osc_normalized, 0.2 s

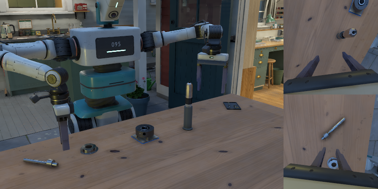R 379 -351 64, 0 0 -100, -99 17 0, 44. L 462 325 183, 0 0 -100, -87 -50 0, 100. Base. Camera 1305 -593 540, -81 51 -30, 54 84 -1

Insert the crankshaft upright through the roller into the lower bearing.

[-0.017, -0.183, -0.015, 0.002, -0.001, -0.391, 0.31, 0.000, 0.000, 0.000, 0.000, 0.000, 0.000, -0.56, 0.000, 0.000, 0.000]
